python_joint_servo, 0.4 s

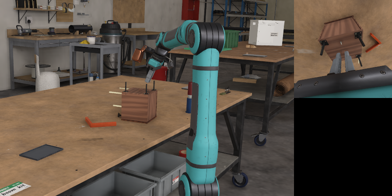R joints 45 -3 103 21 68 -62, 549 -386 217, 39 7 -92, -19 98 -1, 12. Base. Camera -501 1337 555, 51 -83 -21, -85 -53 3
arm.servo_j([0.783, -0.044, 1.791, 0.358, 1.181, -1.079])
arm.gripper.move(0.012)
base.move(0.000, 0.000, 0.000)

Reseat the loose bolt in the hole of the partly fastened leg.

arm.servo_j([0.798, -0.051, 1.802, 0.401, 1.168, -1.108])
